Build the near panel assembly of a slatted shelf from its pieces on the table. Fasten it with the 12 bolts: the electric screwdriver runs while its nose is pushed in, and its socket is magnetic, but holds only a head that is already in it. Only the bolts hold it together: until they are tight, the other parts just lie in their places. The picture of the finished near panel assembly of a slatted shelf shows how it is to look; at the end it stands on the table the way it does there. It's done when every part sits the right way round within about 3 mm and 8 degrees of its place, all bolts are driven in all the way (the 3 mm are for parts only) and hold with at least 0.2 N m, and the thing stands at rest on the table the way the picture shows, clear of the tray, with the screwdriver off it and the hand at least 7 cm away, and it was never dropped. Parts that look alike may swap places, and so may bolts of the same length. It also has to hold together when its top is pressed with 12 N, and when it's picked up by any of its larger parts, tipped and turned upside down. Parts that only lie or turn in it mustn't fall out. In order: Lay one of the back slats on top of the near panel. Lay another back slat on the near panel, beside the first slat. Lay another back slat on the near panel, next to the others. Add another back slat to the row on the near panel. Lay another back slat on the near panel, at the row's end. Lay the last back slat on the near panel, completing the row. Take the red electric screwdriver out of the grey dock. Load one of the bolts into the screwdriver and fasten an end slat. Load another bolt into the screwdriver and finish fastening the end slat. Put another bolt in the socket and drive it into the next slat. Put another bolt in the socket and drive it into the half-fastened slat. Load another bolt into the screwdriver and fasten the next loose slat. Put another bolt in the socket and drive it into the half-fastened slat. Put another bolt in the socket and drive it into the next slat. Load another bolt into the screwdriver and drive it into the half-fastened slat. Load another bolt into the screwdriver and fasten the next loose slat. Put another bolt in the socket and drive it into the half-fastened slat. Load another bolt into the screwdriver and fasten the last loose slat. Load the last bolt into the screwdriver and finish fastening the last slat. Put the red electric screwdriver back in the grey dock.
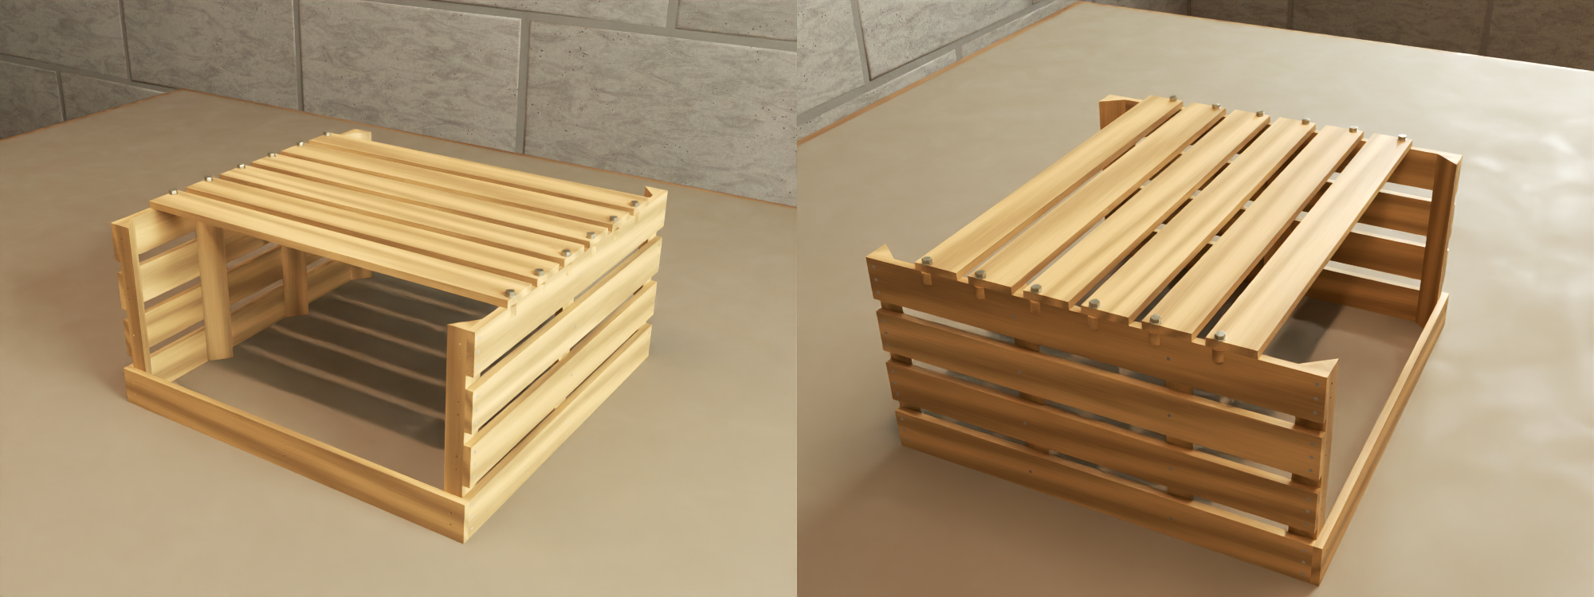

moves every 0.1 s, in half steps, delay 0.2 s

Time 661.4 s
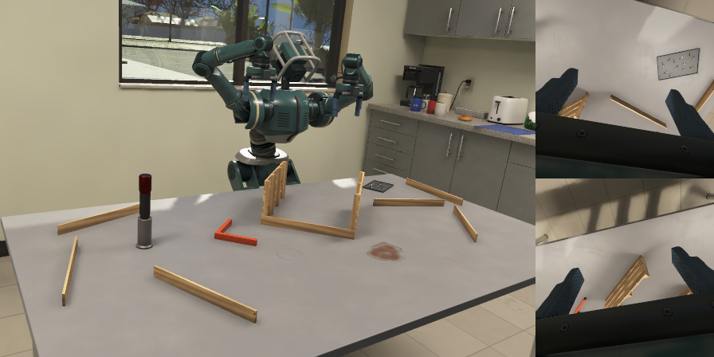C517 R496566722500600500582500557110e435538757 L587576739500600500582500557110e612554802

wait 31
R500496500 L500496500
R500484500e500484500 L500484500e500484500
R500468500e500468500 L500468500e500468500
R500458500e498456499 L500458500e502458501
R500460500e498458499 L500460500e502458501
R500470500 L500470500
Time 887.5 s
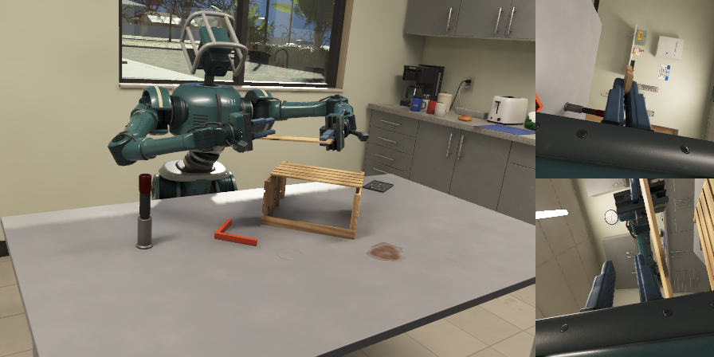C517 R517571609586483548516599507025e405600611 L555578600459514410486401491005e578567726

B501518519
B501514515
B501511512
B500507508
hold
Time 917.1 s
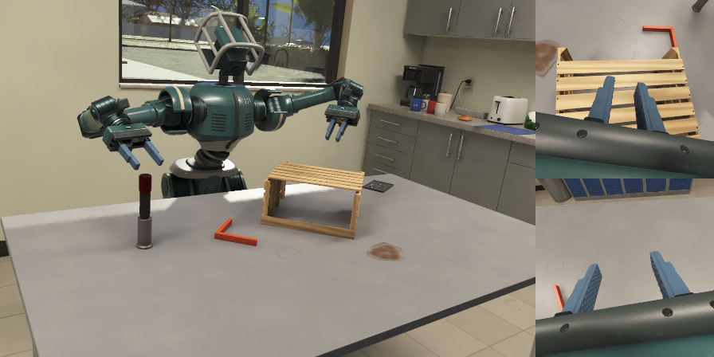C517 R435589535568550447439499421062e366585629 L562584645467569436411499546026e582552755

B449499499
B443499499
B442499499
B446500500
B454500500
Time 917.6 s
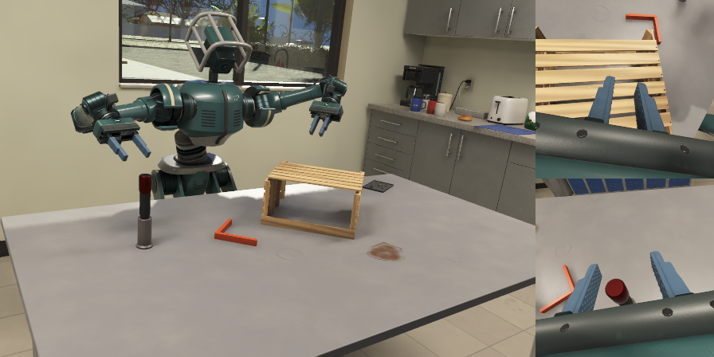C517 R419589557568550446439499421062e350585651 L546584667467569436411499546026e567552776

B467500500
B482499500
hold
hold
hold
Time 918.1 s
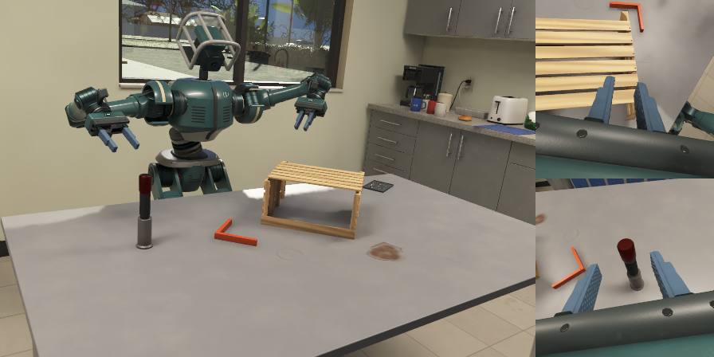C517 R410588570568549446439498421062e342585663 L537583680467569436411500546026e558552789

hold
hold
hold
hold
hold
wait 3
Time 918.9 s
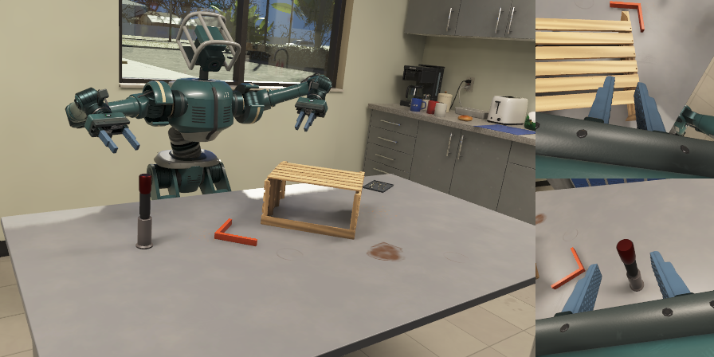C517 R411589570568550446439499421062e342585663 L538584679467569436411499546026e559552789

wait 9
R500502500
R500506500
R503514499
R503524499
R503538499
R501554498
R503564499
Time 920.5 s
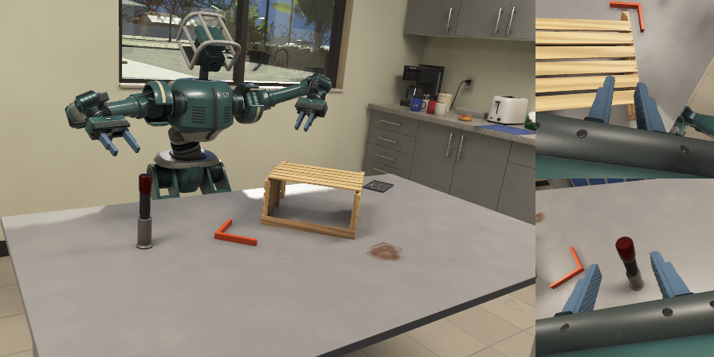C517 R411592570568550446439499421062e341586663 L538584679467569436411499546026e558552789

R503562499
R503560499
R502562496
R502560496
R504548497
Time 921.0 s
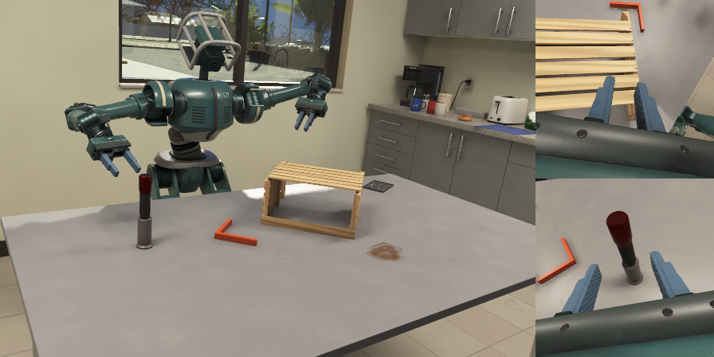C517 R412609569568550446439498421062e340589665 L538584679467569436411499546026e558552789

R503536499
R500522500
R498512499
R498504499
hold
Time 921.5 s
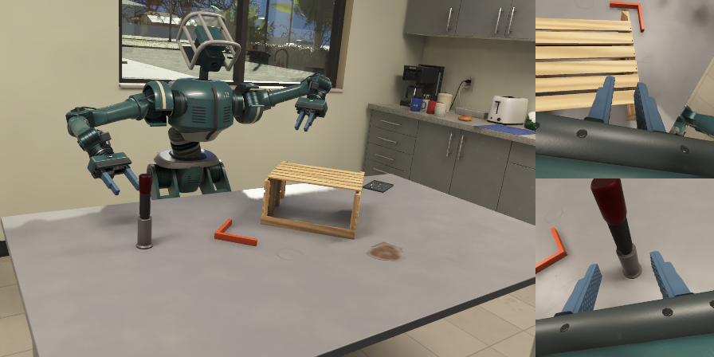C517 R412619569568550446439499421062e341592665 L538584679467569436411499546026e558552789

hold
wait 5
R501500498
R506502496
R514504489
R528506476
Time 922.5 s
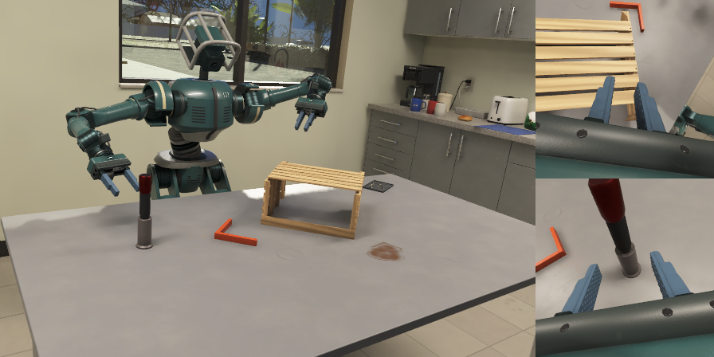C517 R413619568568550446439498421062e342592664 L538584679467569436411499546026e558552789

R541508467
R547512465
R545514469
R539518473
R532520476
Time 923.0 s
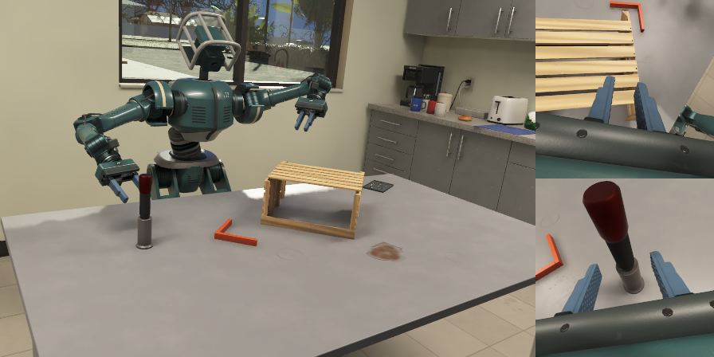C517 R423622561568550447439499421062e353597657 L538584679467569436411499546026e558552789

R527520482
R522518487
R514512489
R511508492
hold
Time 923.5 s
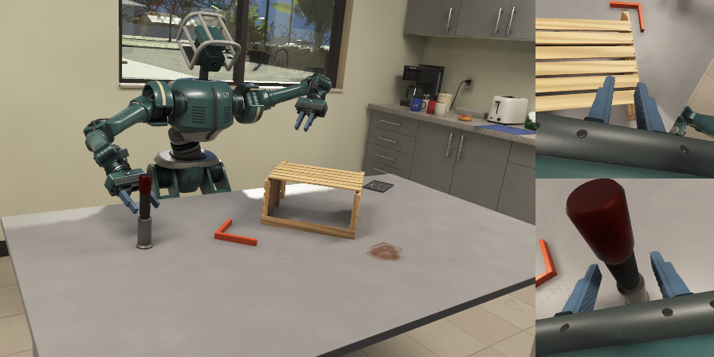C517 R430627556568550446439499421062e362600654 L538584679467569436411499546026e558552789

hold
R500500500500502500460
R501500498500500500460
R500500500500500500460
R500500500500500500460
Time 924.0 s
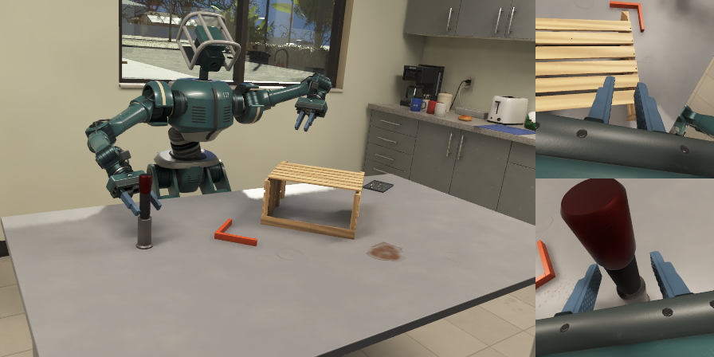C517 R430627555568550446439499421053e364600653 L538584679467569436411499546026e558552789

R498500499500500500460
R500500500500500500465
hold
hold
hold
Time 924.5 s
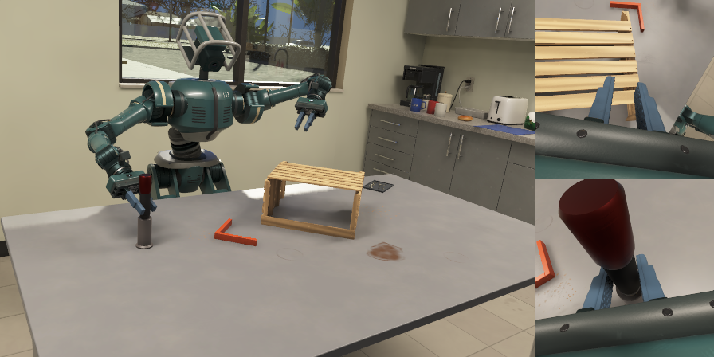C517 R430627555568550446439498421029e363600653 L538584679467569436411499546026e558552789

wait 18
R501498498 L499502502501504498500
R501494498 L497504505504510497483
R501482498 L495510511507520495500
R501468498 L491516518511532492500
R500452500 L487522529516546486500
R499440502 L487526538521556481500
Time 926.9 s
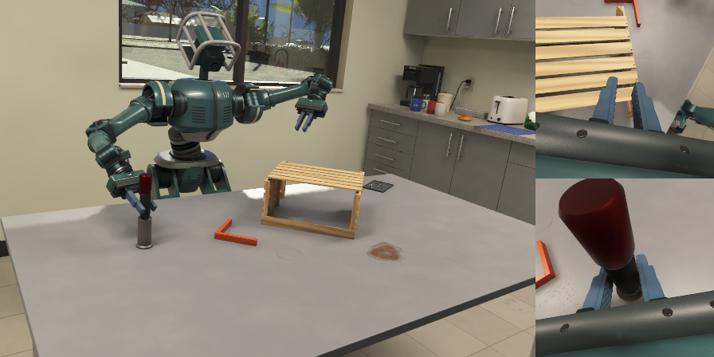C517 R431625555568550446439499421029e363599653 L537585681462573443417500555011e559553786

R497428501 L484530544520562479500
R498420499499500497500 L484532545517564475500e491488464
R504410506496500495500 L488534546514562473500
R514408516493498492500 L493532546509560473500
R529416531488498487500 L494538546507562472500
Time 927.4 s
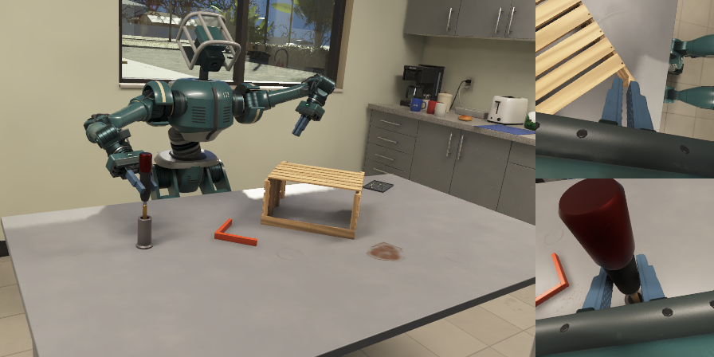C517 R430608555568549446438499421029e362592652 L533593691457588479457500590008e557551777

R541430543487500482500 L493544544504564471500
R549444558485500481500 L493546541499564470500e498496495
R551452567482500482500 L492548538498564470500
R552460574484502487500 L493556535495562470500
R550466577487504491500 L496562529491560473500
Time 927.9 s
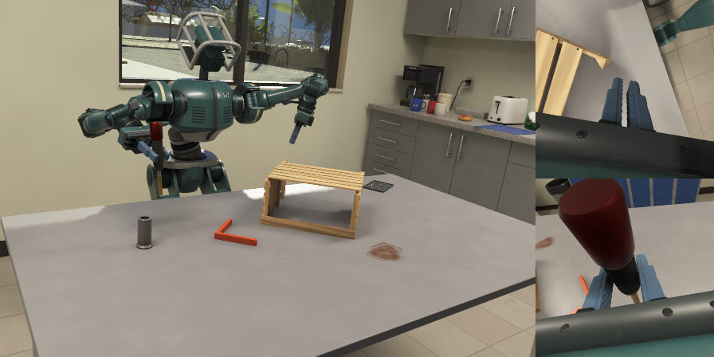C517 R440588566574533441438498421029e354590656 L531604702477597503515501599008e557551775

R554470584488504492500 L497554523490550479500
R556476589489502495500 L497544519492538485500e503508511
R552482587492504498500 L499530511494524490500
R549490585494504499500e512512495 L500518504496514495500
R548490587495504502500
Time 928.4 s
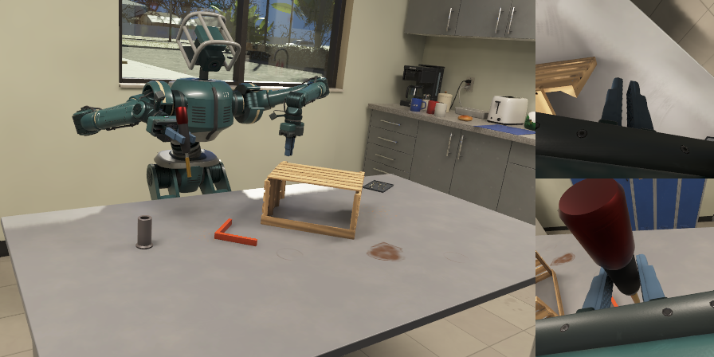C517 R454581589574520436436493424029e351591658 L530618709499600501557500582008e558554778

R549492592496502503500 L499502502
R549492590496500503500 L499498502500500500500
R548492587497500505500
R549490585500498509500 L500500500
R549488585500496509500e562498475
